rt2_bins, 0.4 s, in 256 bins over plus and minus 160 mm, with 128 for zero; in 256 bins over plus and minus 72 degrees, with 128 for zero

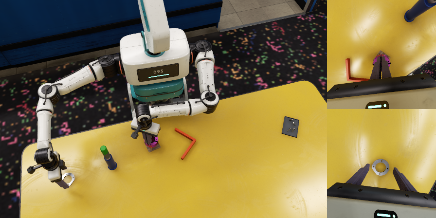R 479 -542 35, 0 0 -100, -99 -13 0, 90. L 388 -103 95, 1 -1 -100, -50 -87 0, 4. Base. Camera 1045 -69 1379, -54 5 -84, 16 99 -5

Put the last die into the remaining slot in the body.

0 128 128 128 128 128 128 76 129 127 124 128 128 128 255 128 128 128
